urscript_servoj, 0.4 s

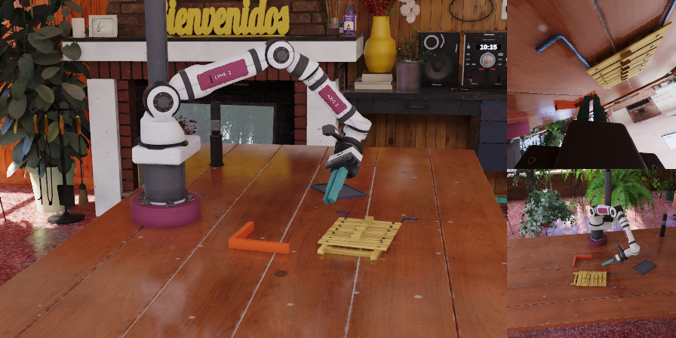R joints -25 65 73 -73 104 -32, 401 10 64, -20 -81 -56, 75 -49 44, 6. Camera 556 -1611 514, -20 95 -23, 98 20 -1
servoj([-0.4309, 1.1395, 1.2743, -1.2806, 1.8095, -0.5539])
rq_move(235)

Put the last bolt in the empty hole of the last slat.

servoj([-0.3511, 1.0948, 1.6521, -1.6459, 1.5587, -0.7092])
rq_move(238)
